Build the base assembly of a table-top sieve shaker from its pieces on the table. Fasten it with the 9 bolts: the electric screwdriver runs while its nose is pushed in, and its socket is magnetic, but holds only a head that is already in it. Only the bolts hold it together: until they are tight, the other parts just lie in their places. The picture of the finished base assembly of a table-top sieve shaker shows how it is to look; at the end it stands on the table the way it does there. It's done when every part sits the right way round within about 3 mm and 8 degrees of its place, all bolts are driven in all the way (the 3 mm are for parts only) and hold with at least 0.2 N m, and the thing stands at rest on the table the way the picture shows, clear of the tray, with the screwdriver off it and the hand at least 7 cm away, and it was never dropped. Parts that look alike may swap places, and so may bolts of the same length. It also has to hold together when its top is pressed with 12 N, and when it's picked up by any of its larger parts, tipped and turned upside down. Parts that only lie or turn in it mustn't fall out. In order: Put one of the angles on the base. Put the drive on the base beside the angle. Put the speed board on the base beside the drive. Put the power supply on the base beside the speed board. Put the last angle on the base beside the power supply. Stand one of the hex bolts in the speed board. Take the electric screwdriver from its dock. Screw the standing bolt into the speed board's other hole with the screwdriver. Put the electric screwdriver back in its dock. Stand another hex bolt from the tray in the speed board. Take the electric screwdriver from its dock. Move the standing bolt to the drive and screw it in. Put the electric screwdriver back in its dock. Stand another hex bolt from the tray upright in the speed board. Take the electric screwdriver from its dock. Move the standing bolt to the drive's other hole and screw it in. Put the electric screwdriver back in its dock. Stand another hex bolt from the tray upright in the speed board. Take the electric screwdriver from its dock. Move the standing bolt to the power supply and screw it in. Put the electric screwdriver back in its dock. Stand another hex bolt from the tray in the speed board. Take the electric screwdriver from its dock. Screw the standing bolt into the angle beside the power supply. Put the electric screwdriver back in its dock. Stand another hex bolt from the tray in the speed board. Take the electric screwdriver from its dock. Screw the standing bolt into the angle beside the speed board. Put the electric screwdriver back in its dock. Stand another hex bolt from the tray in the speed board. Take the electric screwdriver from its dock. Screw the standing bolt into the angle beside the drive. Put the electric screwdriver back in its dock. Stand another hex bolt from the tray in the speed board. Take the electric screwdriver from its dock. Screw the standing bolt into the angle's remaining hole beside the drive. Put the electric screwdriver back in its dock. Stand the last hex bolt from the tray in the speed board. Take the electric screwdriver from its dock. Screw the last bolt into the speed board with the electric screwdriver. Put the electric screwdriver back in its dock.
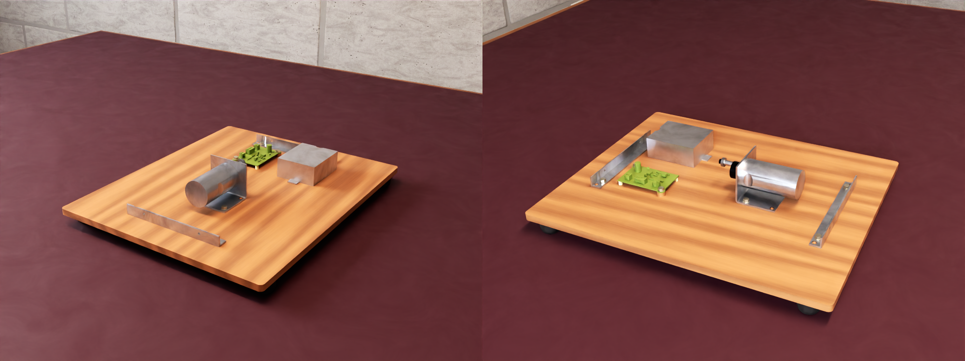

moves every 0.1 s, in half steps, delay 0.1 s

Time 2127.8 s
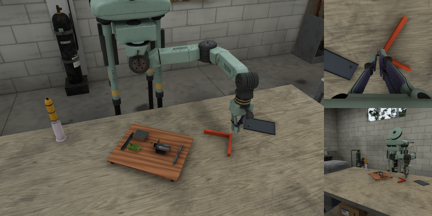C536 R579679453500600500403500475006e559622540

R414500438501470502500
R414500438498470501500
R416502437498470501500e493502444
R420502435500468500500
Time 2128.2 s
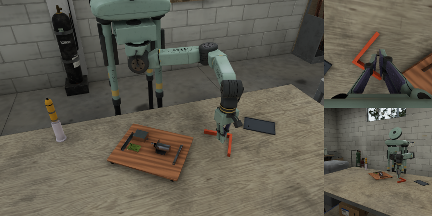C536 R560680440500600500411500454006e557621528

R420500435500468500500
R419500438498470501500
R418498441498470501500
R420498440500470500500
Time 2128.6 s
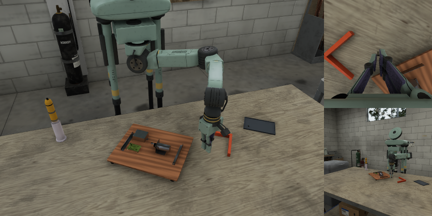C536 R542680426500600500425500434006e554620514

R421500437500468500500
R424502439498470501500
R424502439498470501500
R422502439500470500500
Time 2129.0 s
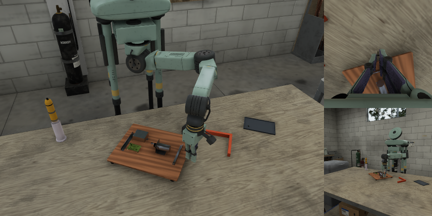C536 R525680413500600500442500419006e546619499

R422502443500472500500
R427506449498478501500
R442514459498484501500
R464516472499490498500
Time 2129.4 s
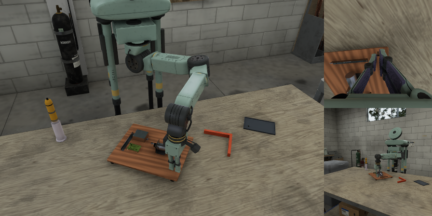C536 R509681402499600500458500409006e537620486

R481514483
R491508492498498501500
hold
hold
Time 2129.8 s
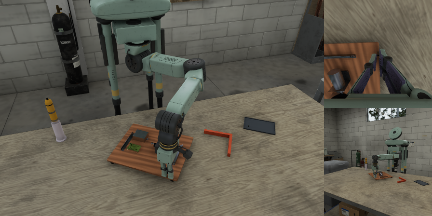C536 R505683399500600500462500408006e535621484

hold
hold
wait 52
R500504500500498500500
R498508501500494500500
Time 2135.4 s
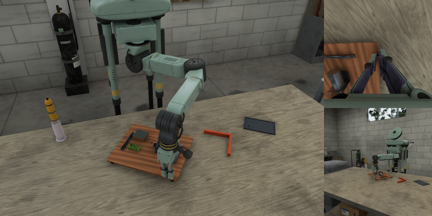C536 R505684399500600500462500407006e536621484

R498510501500494500500
R499508498
R499508498
R500508500
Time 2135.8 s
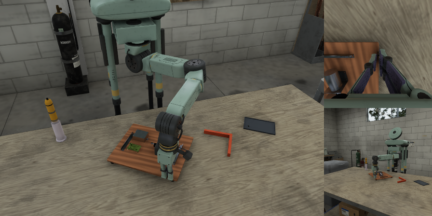C536 R504686399500600500465500406006e536622484

hold
R500502500
R500502500
R500502500500500500507
hold
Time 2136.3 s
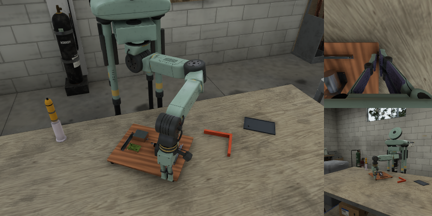C536 R505686399500600500465500406006e536622484

hold
hold
hold
R502500499
R502496499
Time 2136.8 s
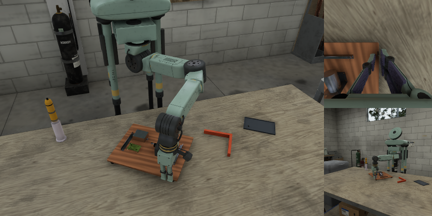C536 R505686399500600500465500406014e536622484

R504494500500498496500
R508496498497498490500
R508498498494500485500e498494501
R508498498493502479500
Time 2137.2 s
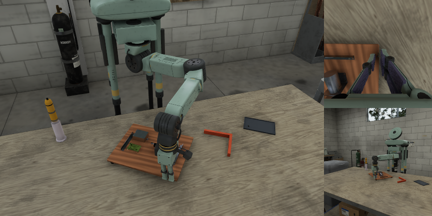C536 R506685398506600498465500406014e535620484

R506498499490500471500
R503498498487500466500
R502500499487500466500
R503500498486500464500
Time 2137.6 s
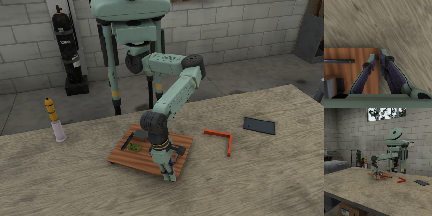C536 R507685398529595489465500406014e533615483

R500500500488500463500
R495500503488500463500
R495500503488500463500
R494502501486500464500
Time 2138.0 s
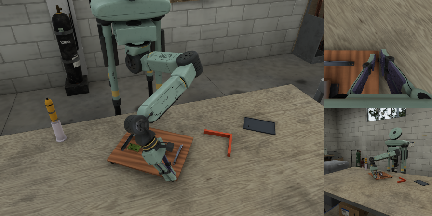C536 R507685398554582480465500406014e527610479

R494500501486500464500
R492502502488500463500
R492502502488500463500
R494502501486500464500
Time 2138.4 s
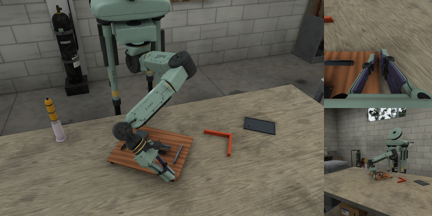C536 R505686399574561472465500406014e519609472

R494502501488500467500
R496502500490500471500
R497502502492500477500
R498502501496500484500
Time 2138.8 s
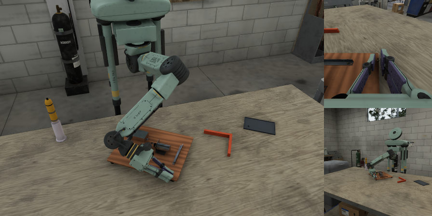C536 R504686399585542468465500406014e511612467

R498502501497500490500
hold
hold
hold
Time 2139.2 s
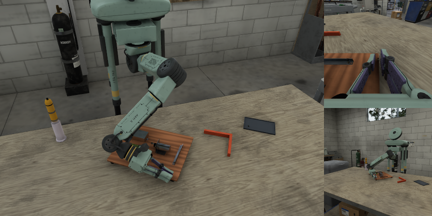C536 R504686399587538467465500406014e510613466

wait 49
R497502499
hold
hold
R500500500500500500486
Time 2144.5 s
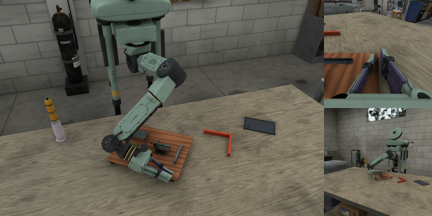C536 R504687399587538467465500406014e509613466

hold
hold
hold
hold
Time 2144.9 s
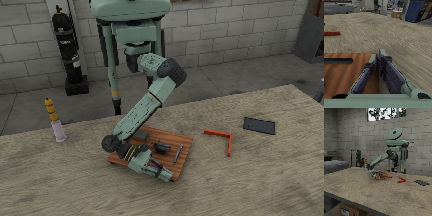C536 R504687399587538467465500406006e509613466

hold
hold
hold
hold
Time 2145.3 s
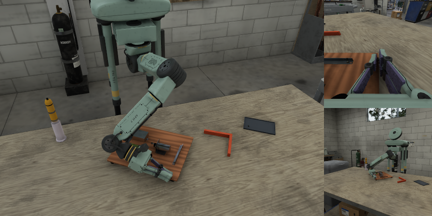C536 R504687399587538467465500406006e509613466

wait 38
R500496500
R500492500
R500486500
R500482500
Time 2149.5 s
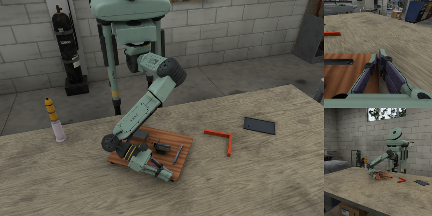C536 R504684399587538467465500406006e510612466

R498476501503500505500
R497468502504500511500
R492460507508500523500
R486456515514500533500
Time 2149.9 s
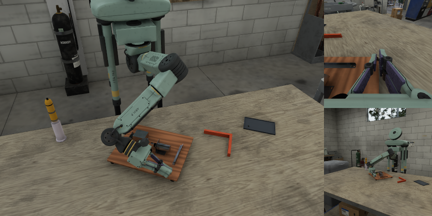C536 R503678399583546469464500407006e513607470

R476460527519500546500
R466468538524500555500
R456478548527500560500
R451488555528500562500
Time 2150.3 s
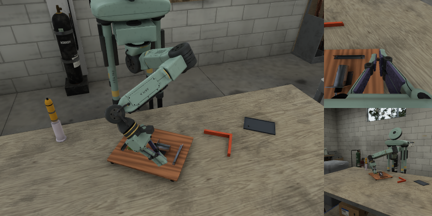C536 R496671407559578479464503407006e524601480

R446496558528500562500
R446502558527500560500
R443506562527500560500
R447512560527500556500
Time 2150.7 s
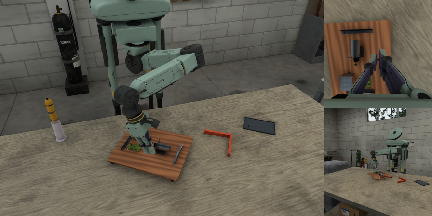C536 R484671421519598497461505408006e535607488

R452522553525500548500
R458532540519500538500
R469536527513500523500
R480536518506500510500
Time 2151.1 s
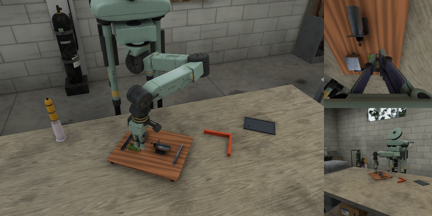C536 R475677430491599512459507409006e540618491

R490528510
R498520505501500502500
hold
hold
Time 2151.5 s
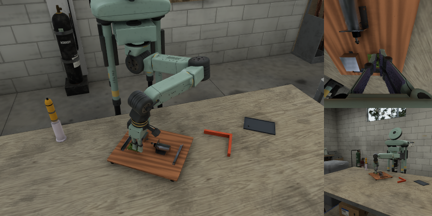C536 R474681431489599513459507409006e541621491

R500500500
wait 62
R500502500497500502500
R501506502489500504500
R502510503487500505500
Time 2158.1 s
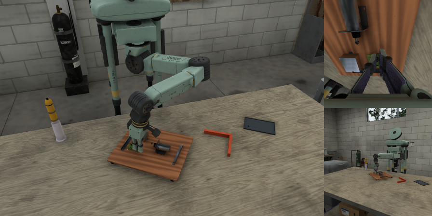C536 R474681431488599511459505409006e543622493

R499508503491500505500e513518515
R498506501
hold
hold
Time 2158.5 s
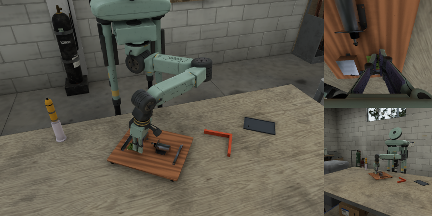C536 R474683432486599505459499409006e545624495

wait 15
R503502501
hold
hold
hold
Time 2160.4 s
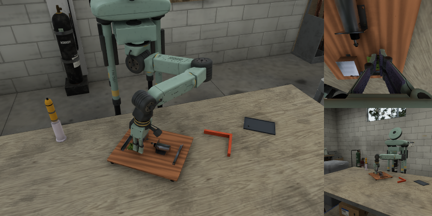C536 R475683432486599505459499409006e545624495

hold
hold
hold
hold
hold
hold
hold
hold
hold
hold
hold
hold
hold
hold
hold
R498500501
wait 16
R501502497
hold
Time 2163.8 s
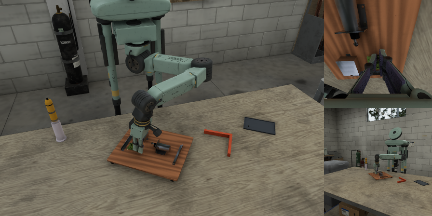C536 R475683432486599505459499409006e545624495

hold
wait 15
R500502500
R500504500
R500506500
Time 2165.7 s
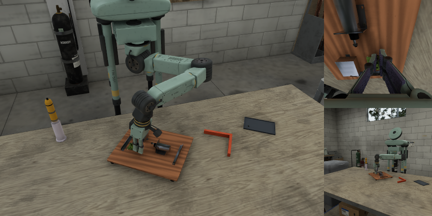C536 R475684432486599505459499409006e545625495

hold
hold
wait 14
R500502500
R500504500
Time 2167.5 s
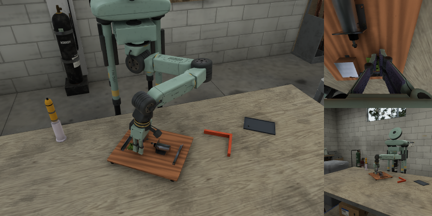C536 R475684432486599505459499409006e545625495

R502506499
hold
R502502499
hold
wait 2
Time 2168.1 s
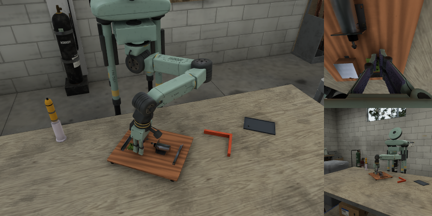C536 R475685432486599505459499409006e545625495

hold
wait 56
R500502500500500500515
R500502500500500500505
hold
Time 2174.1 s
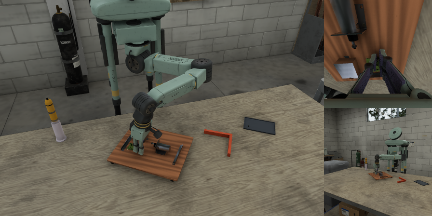C536 R475685432486599506459499409010e545626495

R500500500
hold
R500498500
R502494499
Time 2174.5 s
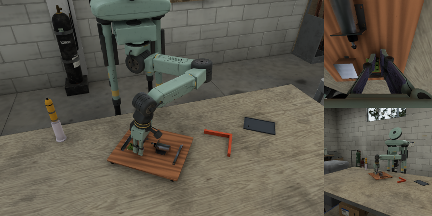C536 R475685432486599506459499409011e545625495

R500490500
R500486500
R498484501
R498482501
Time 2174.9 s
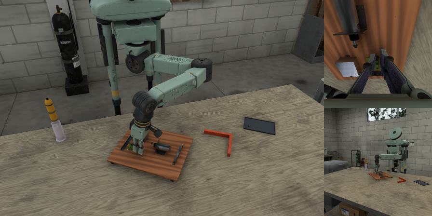C536 R475683432486599505459499409011e545624495

R498488501
R500494500
hold
hold
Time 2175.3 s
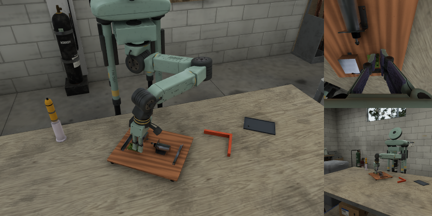C536 R475680432486599505459499409011e545623495

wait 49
R500498500
R500494500
R498486501500502500500
R493478504499506498500
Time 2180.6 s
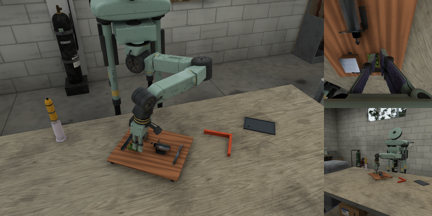C536 R475679432486599506459499409011e544622495

R478470510499516498500
R461462517499528498540
R440460525498538497540
R424464532500546496540
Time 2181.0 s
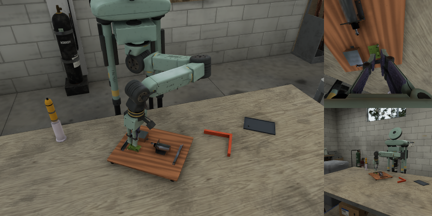C536 R467671435489599507442499418022e541618491

R412468539498552497534
R411474541498552497500
R409476542496554498500e450490448
R412478539496554498500
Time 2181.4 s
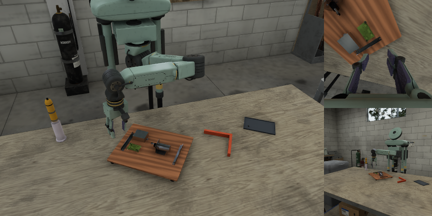C536 R445664446495600508412499452055e531614481

R412478539497552499500
R409476542497552499500
R406476544497554499500
R401478545497554499500
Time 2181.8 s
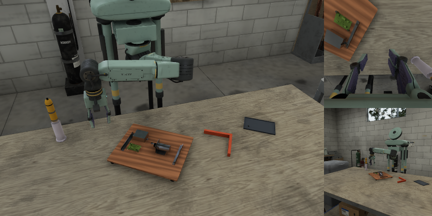C536 R428660454499600506401500486056e516610470

R400480543496552500500
R404478541496554500500e408494460
R406478542497554502500
R405478543497552502500
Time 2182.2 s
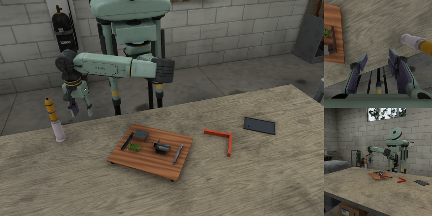C536 R406655464501600503404500527056e495608461

R413480540495548503500
R425484533497544502500
R444486523498534504500
R462490515499522503500
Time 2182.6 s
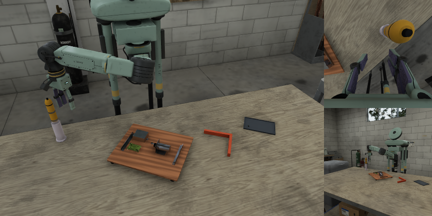C536 R390651471501600500417501556056e478606458

R479492507499512503500
R492498502
hold
hold
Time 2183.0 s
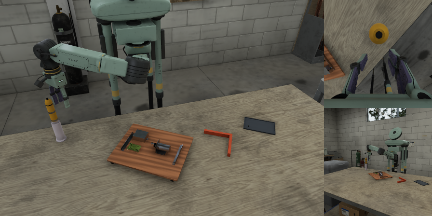C536 R387651472500600500420500560056e475605458

hold
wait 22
R496502493
R490504483
R482506476
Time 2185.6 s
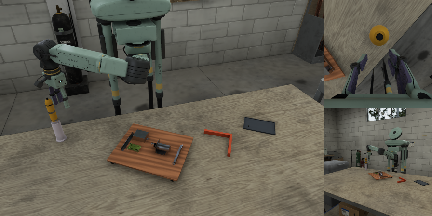C536 R386651471500600500420500560056e474606458

R477508472
R475508468
R475508468
R480506472
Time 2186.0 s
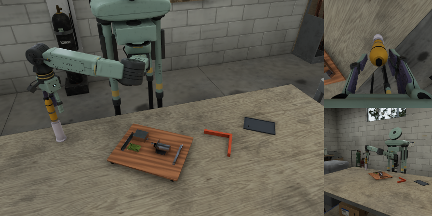C536 R381653464500600500420500560056e470607458

R484504479
R490502487
R493500492
hold
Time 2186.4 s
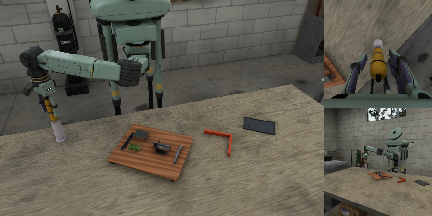C536 R378653461500600500420500560056e467607458

hold
R500500500500500500460
R500500500500500500460
R500500500500500500460
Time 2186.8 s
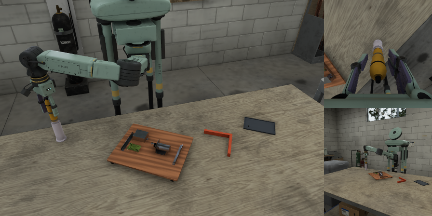C536 R378653461500600500420500560045e467607458

R500500500500500500460
R500498500500500500464
hold
hold
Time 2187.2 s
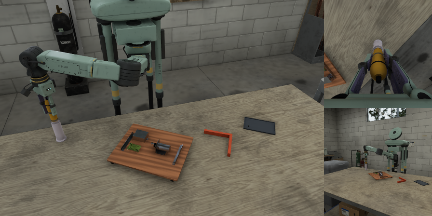C536 R378653461500600500420500560029e467607458

hold
hold
hold
hold
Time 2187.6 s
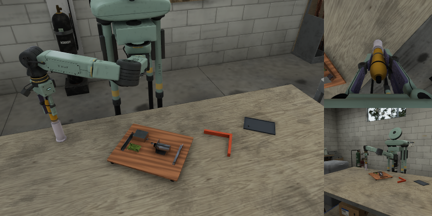C536 R378653461500600500420500560029e467607458

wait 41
R500496500
R502486499
R502470499
R503452501
R503438501
